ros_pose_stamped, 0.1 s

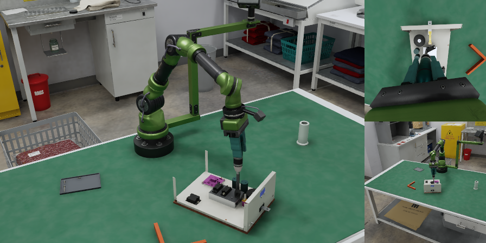R 489 94 209, 12 8 -99, 58 -81 1, 30. Camera 1417 -569 905, -79 40 -46, 47 88 -4
pose: {position: {x: 0.4885, y: 0.0938, z: 0.2093}, orientation: {x: -0.950, y: -0.305, z: -0.071, w: 0.020}}
gripper: {position: 0.0301}

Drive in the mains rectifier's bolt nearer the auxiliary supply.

pose: {position: {x: 0.4879, y: 0.0959, z: 0.2063}, orientation: {x: -0.949, y: -0.305, z: -0.072, w: 0.025}}
gripper: {position: 0.0001}
